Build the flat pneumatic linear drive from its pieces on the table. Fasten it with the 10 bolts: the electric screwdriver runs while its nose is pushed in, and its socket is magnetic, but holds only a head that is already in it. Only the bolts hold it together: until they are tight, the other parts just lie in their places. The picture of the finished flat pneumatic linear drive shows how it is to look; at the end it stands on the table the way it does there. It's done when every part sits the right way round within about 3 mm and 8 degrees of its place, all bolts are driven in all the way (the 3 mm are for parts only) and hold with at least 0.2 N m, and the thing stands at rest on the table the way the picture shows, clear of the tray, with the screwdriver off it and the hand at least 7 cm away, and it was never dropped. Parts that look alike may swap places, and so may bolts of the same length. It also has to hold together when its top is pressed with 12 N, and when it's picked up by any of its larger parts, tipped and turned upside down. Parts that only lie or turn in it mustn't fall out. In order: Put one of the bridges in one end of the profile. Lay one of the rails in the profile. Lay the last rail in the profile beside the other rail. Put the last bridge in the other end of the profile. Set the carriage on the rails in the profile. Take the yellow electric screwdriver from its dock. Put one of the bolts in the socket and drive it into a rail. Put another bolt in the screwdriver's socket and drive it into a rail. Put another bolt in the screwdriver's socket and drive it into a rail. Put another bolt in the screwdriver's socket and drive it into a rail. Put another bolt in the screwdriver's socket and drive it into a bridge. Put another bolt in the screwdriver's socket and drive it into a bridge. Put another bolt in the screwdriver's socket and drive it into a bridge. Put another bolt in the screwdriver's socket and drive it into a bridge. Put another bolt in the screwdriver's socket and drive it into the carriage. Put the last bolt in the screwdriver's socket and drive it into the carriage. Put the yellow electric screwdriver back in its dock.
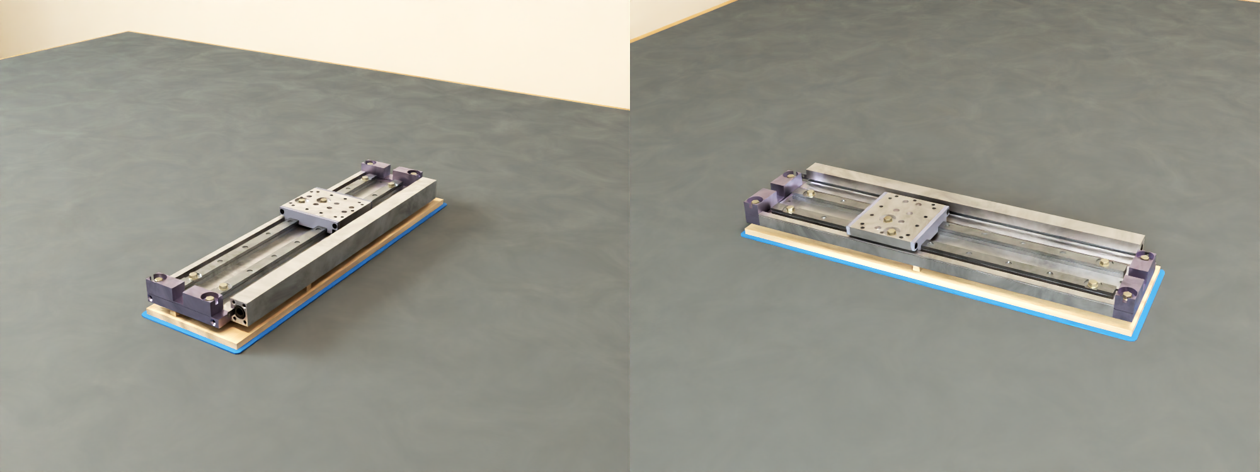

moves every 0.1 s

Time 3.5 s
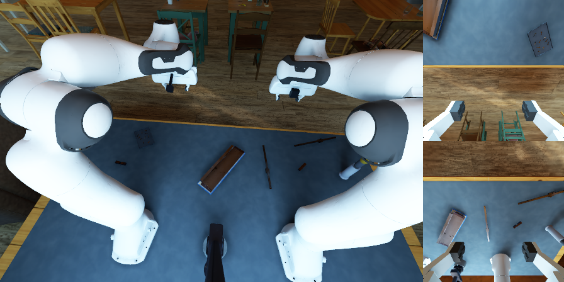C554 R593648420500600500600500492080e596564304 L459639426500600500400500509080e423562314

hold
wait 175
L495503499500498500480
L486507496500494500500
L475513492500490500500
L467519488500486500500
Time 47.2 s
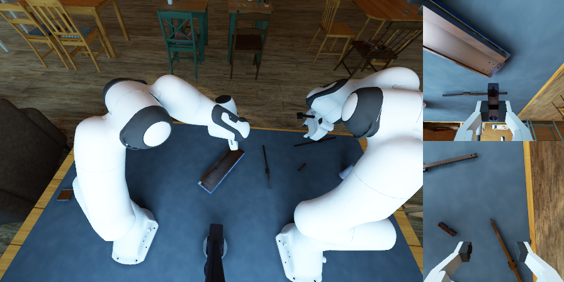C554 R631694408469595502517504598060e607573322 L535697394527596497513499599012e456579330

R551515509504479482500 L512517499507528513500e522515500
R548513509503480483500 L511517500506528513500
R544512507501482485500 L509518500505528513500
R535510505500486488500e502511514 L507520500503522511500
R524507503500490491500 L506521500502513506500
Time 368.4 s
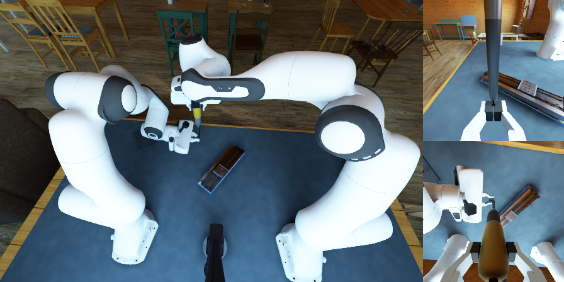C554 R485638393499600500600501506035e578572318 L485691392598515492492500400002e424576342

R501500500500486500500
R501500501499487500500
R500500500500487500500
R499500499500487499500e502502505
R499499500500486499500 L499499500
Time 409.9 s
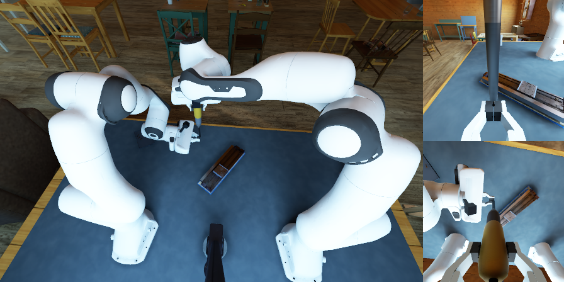C554 R485638393500600499600500502034e576572316 L486690392599515492492500400001e424576342

R500501500501511500500
R500499500501501500500 L499499499
R499500501500496500500
hold
L500499500
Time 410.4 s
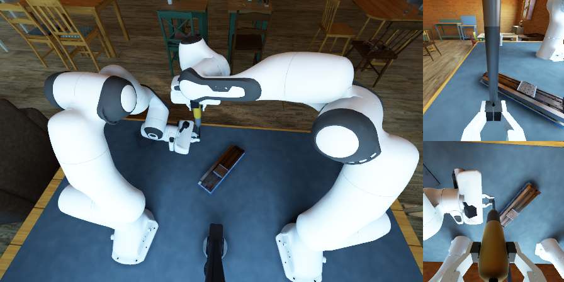C554 R485639393500600498600500496034e576572316 L485690392599515492492500400001e424576342

hold
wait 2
R500500500501500500500
R500500500501499500500
R500501500501495500500
R500501500501491500500
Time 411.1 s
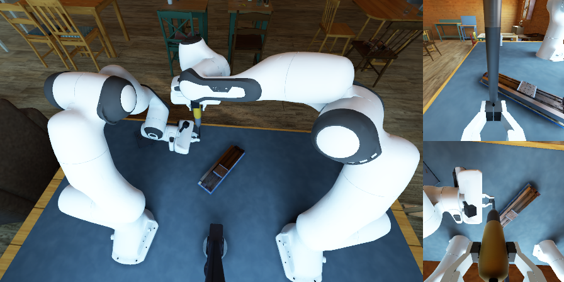C554 R485639393500600499600500501034e576572316 L486690392599515492492500400001e424576342

R500500501501487500500
R500500501501483500500
R500500501501482500500
R500500500501484500500
R500500500501491500500
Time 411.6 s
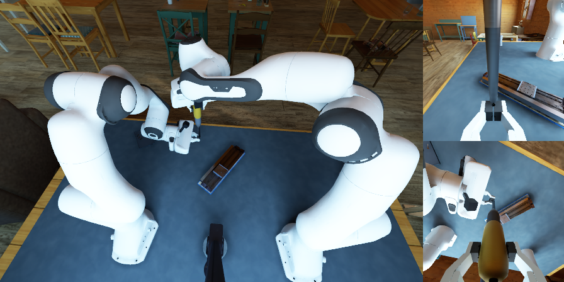C554 R485639393500600499595500530034e576572317 L486690392599515492492500400002e424576342

hold
hold
hold
R500500501
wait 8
L500500500500500500514
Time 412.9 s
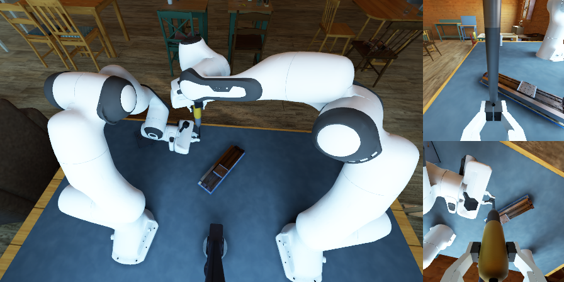C554 R485639393500600499595500530034e576572317 L486690392599515492492500400002e424576342

L500500500500500500507
hold
hold
hold
L500503500
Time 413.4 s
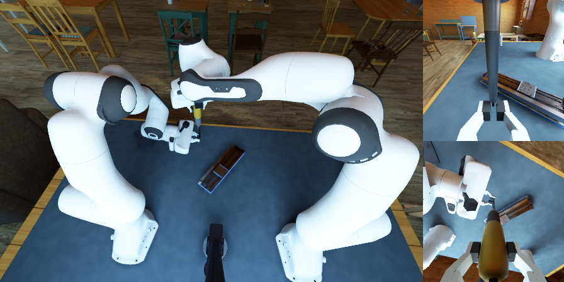C554 R485639393500600499595500530034e576572317 L486690392599515492492500400008e424576342

L500508500
L500511500e505507508
L500511500
L500508499
hold
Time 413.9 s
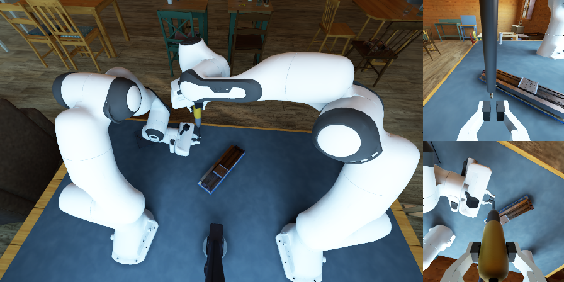C554 R485639393500600500595500530034e576572316 L486695392599515492492500400008e425579345

hold
hold
hold
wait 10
R504499499
R512499498
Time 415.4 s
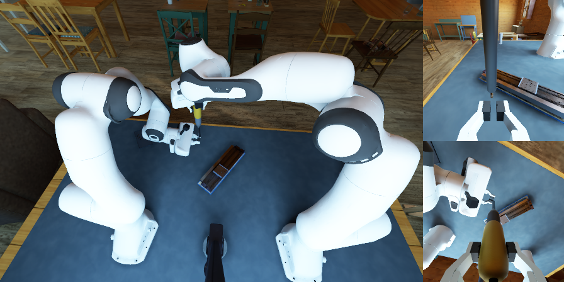C554 R485639393500600500595500530034e577572316 L486695392599515492492500400008e425579345

R517501492
R515506478
R510511465
R507514458
R506517455
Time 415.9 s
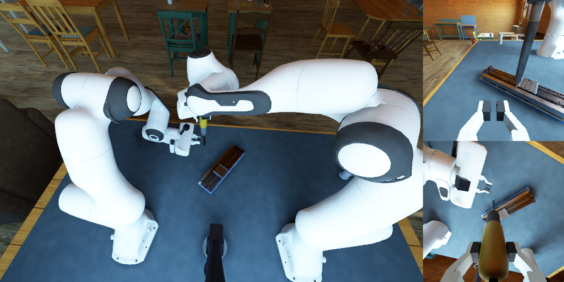C554 R492644380500600500595500530034e580565302 L486695392599515492492500400008e425579345

R504517453
R504517453
R504516454
R503516455
R503517459
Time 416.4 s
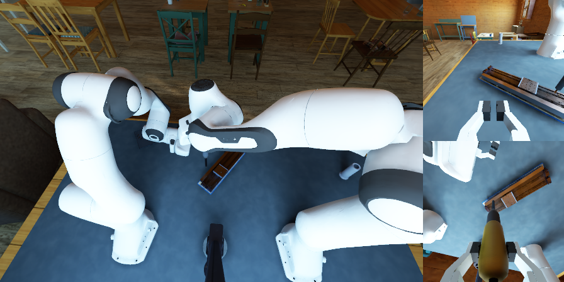C554 R494652357500600500595500530034e581561282 L486695392599515492492500400008e425579345

R503519466
R503520478
R502520488
R501517495
R501512498
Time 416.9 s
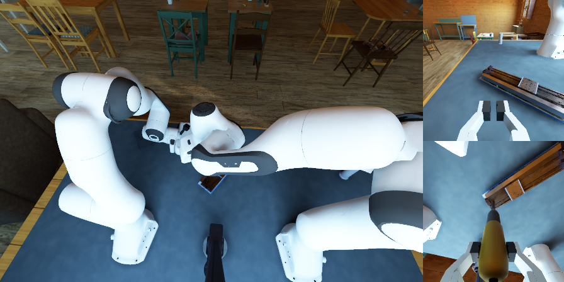C554 R495664344500600500595500530034e581561279 L486695392599515492492500400008e425579345

R501505500
hold
hold
R500499500
hold
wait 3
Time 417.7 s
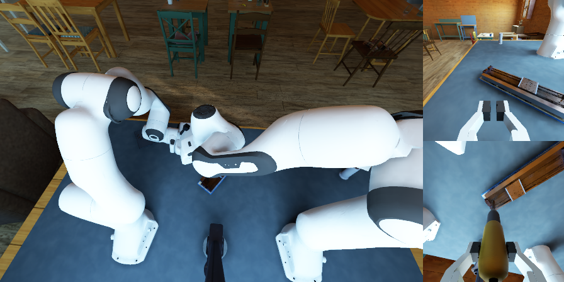C554 R496666344500600500595500530034e581561280 L486695392599515492492500400008e425579345

hold
hold
hold
hold
hold
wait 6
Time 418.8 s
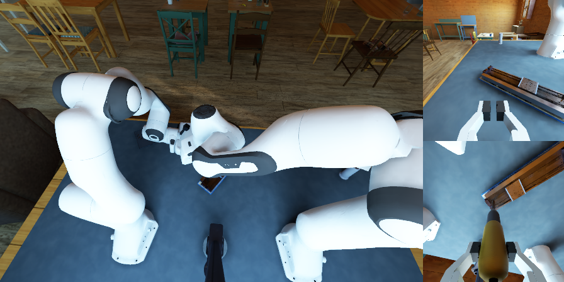C554 R496666344500600500595500530034e581561280 L486695392599515492492500400008e425579345

hold
hold
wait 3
R500500500
R500502499
R500503499
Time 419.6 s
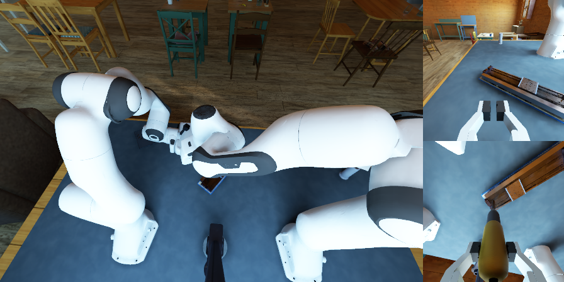C554 R496666344500600500595500530034e581561280 L486695392599515492492500400008e425579345

R500503499
R501502500
R501501500
R501501500
R500502500
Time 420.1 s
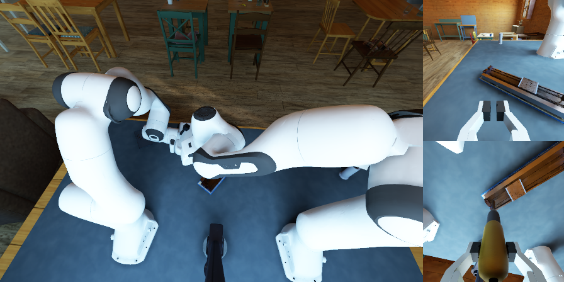C554 R496667344500600500595500530034e580561280 L486695392599515492492500400008e425579345

hold
R500503500
R501503499
hold
hold
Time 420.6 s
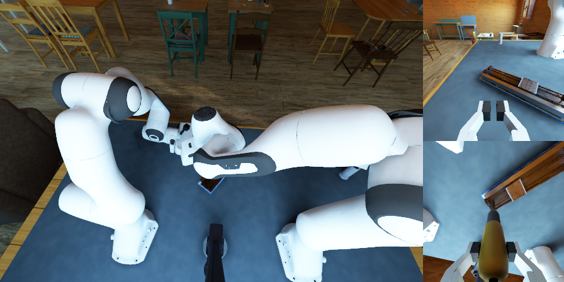C554 R496668343500600500595500530034e580561281 L486695392599515492492500400008e425579345

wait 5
R501501500
R501501499
R500501498
R499501499
hold
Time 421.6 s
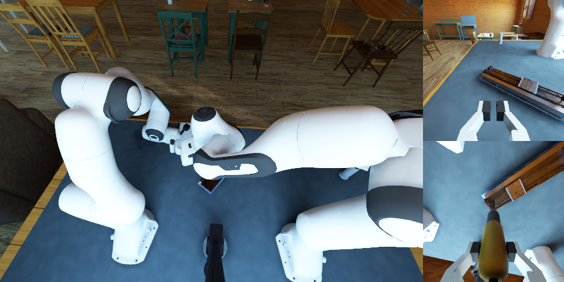C554 R496667343500600500595500530034e580561280 L486695392599515492492500400008e425579345

R500501502
hold
R502501501
hold
R502500499
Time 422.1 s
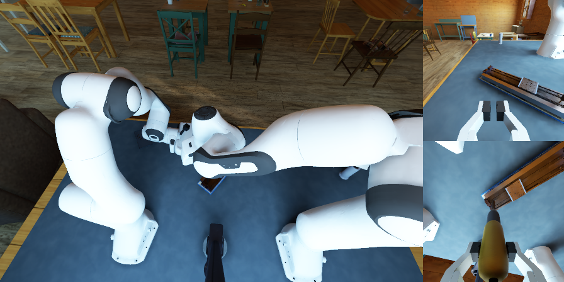C554 R496667344500600499595500530034e580561280 L486695392599515492492500400008e425579345

hold
R501500498
R500501498
R499501499
R498500499
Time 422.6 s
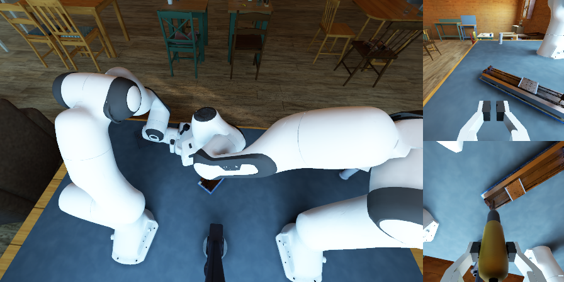C554 R496667343500600500595500530034e581561280 L486695392599515492492500400008e425579345

hold
R498500500
R498500501
hold
R499501501
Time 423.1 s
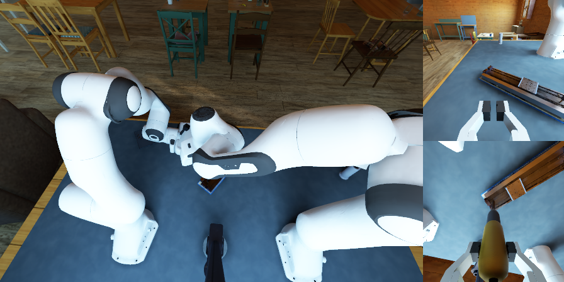C554 R496667343501600500595499530034e580561281 L486695392599515492492500400008e425579345

R498500502
R499500502
hold
R501500501
R501500501
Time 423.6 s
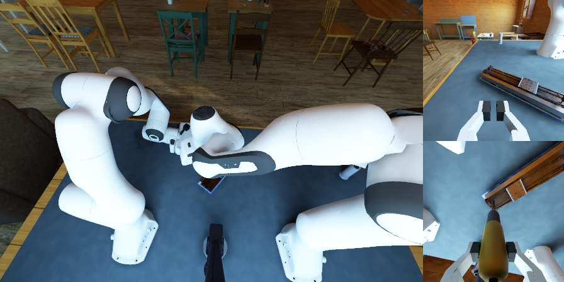C554 R495667344500600499595500530034e580561281 L486695392599515492492500400008e425579345

R502500501
R502500501
R502500501
hold
R501500500
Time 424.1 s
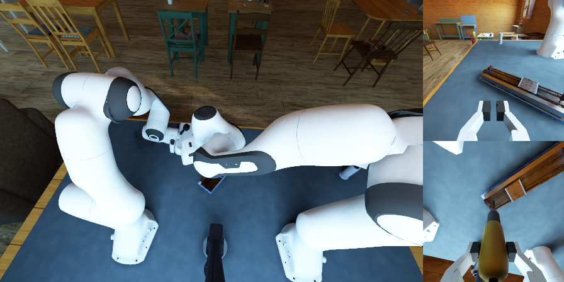C554 R496668344500600499595500530034e580561281 L486695392599515492492500400008e425579345

R500500500
R500500500
R500501500
hold
R500501500500500500500
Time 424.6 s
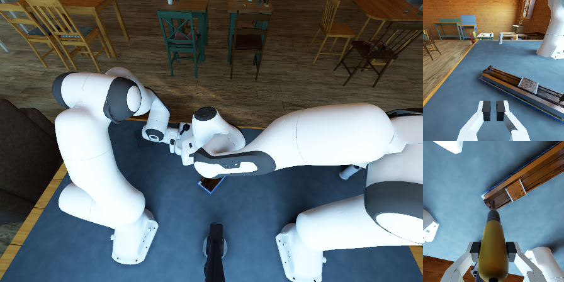C554 R496668344500600499595500530034e580561281 L486695392599515492492500400008e425579345

hold
R500501500
R500501500500500501500
R500501500
R500500500
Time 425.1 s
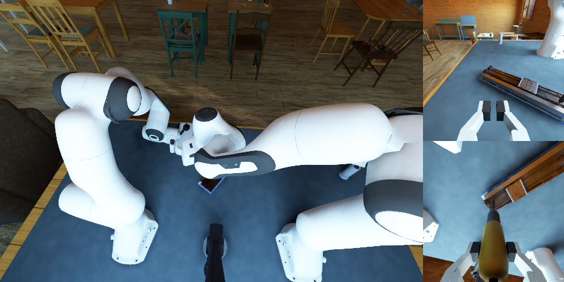C554 R496669344499600499595501530034e580561282 L486695392599515492492500400008e425579345

R499500500500500500500
R499501500
R500501500500500500500
R500502500500500499500
hold
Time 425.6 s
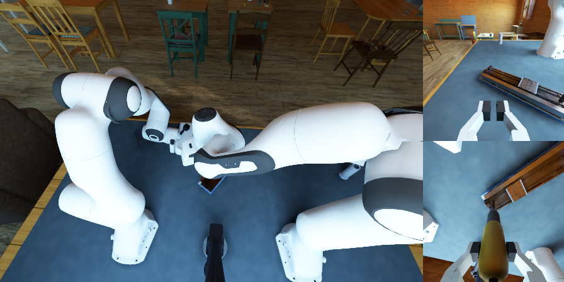C554 R496669344500600499595500530034e580561283 L486695392599515492492500400008e425579345

R501502500
hold
R501501499
hold
R500499500500500500500
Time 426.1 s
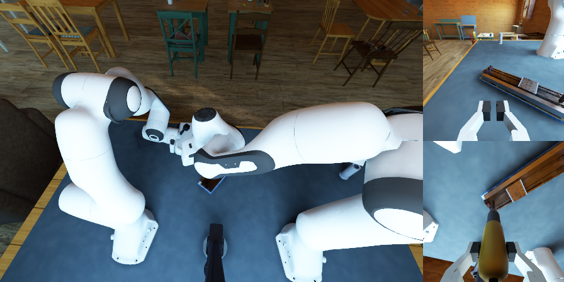C554 R496669344500600499595500530034e580561283 L486695392599515492492500400008e425579345

hold
hold
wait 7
R500500499 L493499501
R500501499 L483498503
R500502498 L472499506504500502500
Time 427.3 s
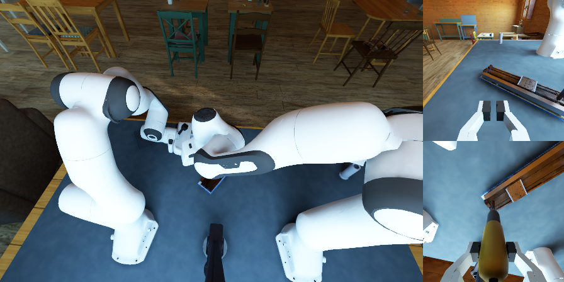C554 R496669344500600499595500530034e580561283 L482694392599515492492500400008e424578345

R500503499 L467501506509502505500
R500504499 L464503508516504509500
L465506508522506513500
R500504499 L466507509525508515500
L466509510524509516500
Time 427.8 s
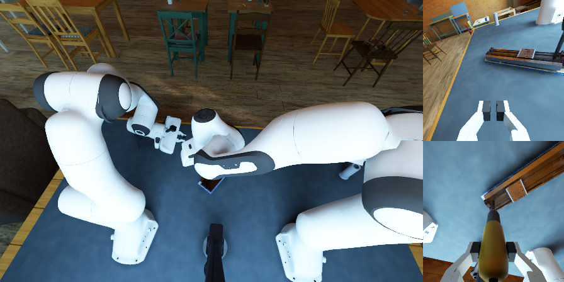C554 R496670344500600500595500530034e580561283 L463696396593535492482529406008e420575340

L466509510524511516500
L466509510523512516500
L466508511522513516500
R500504499 L466508512521515516500
L466507511521516516500
